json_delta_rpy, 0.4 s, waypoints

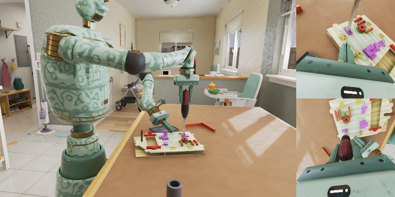R 578 -52 213, 1 -1 -100, -96 -27 0, 34. L 513 -13 38, 71 -42 -56, -51 -86 0, 2. Base. Camera 536 -992 410, -15 97 -20, 99 15 0

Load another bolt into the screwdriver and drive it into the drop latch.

{"right": {"position": {"x": 1.7, "y": -0.8, "z": 51.6}, "rotation": {"roll": 0.0, "pitch": 0.1, "yaw": 0.0}, "grip": 0.22}, "left": {"position": {"x": 0.1, "y": 1.2, "z": -5.3}, "rotation": {"roll": 0.5, "pitch": 1.0, "yaw": 0.2}, "grip": 0.00}}
